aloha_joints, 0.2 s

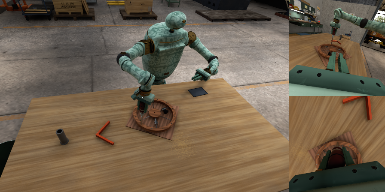R joints 116 61 -97 67 -129 114 28, 580 -519 944, 5 -9 -99, -87 -50 0, 35. L joints 63 38 -58 109 -71 38 -66, 497 -21 962, 7 -99 -9, -100 -7 0, 10. Torso joints 211. Base. Camera 1128 -873 1631, -62 41 -66, 50 86 6
[1.097, 0.664, -1.004, 1.908, -1.233, 0.665, -1.146, 0.09, 2.029, 1.065, -1.696, 1.173, -2.252, 1.983, 0.491, 0.31, 0.211, 0.000, 0.000, 0.000]

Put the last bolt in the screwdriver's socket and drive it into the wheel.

[1.097, 0.664, -1.004, 1.907, -1.233, 0.665, -1.147, 0.09, 2.019, 1.066, -1.693, 1.172, -2.249, 1.972, 0.496, 0.22, 0.211, 0.000, 0.000, 0.000]
